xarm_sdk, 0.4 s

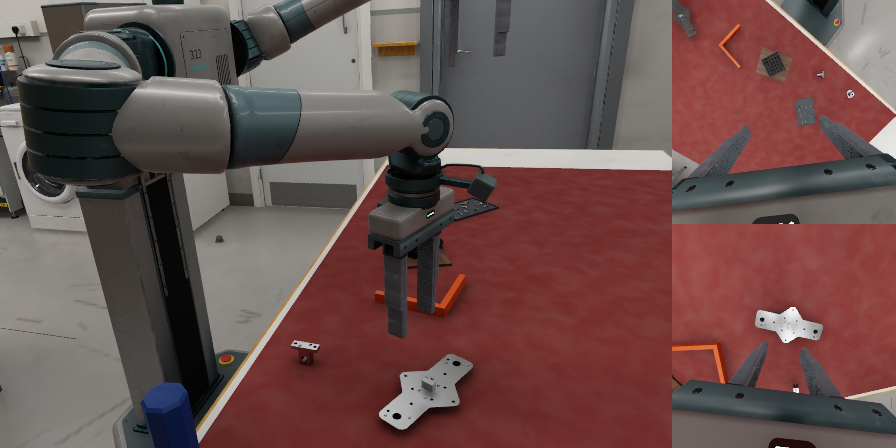R 590 -374 112, -1 0 -100, -41 -91 0, 60. L 642 188 413, 0 0 -100, -71 71 0, 128. Base. Camera 672 -957 488, -28 88 -38, 96 27 -6
right.set_servo_cartesian([590.1, -374.1, 112.1, 179.9, 0.7, -24.4])
right.set_gripper_position(398)
left.set_servo_cartesian([641.8, 188.2, 412.5, 180.0, -0.1, -135.1])
left.set_gripper_position(850)
base.move(0.0, 0.0, 0.0)

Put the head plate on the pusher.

right.set_servo_cartesian([610.4, -394.1, 62.1, 180.0, 0.1, -28.0])
left.set_servo_cartesian([641.9, 188.0, 412.5, 180.0, -0.1, -135.1])
base.move(0.0, -0.2, 0.0)
